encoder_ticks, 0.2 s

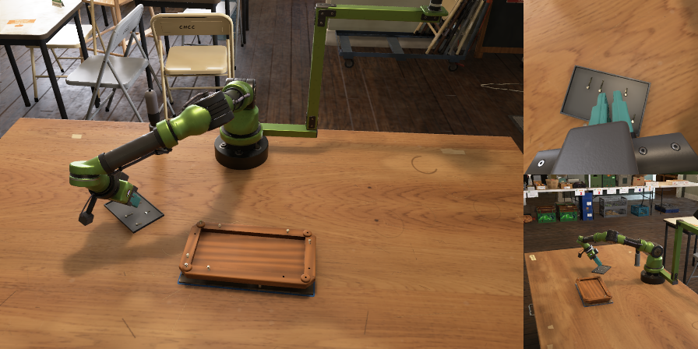R joints 1 68 -63 78 -4 116 94, 304 -258 53, -54 18 -82, 31 95 1, 10. Camera 1166 121 830, -79 -4 -61, -6 100 1
2061,2817,1333,2935,2001,3366,3122,10

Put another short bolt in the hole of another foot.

2121,2840,1377,2862,1897,3555,3145,15
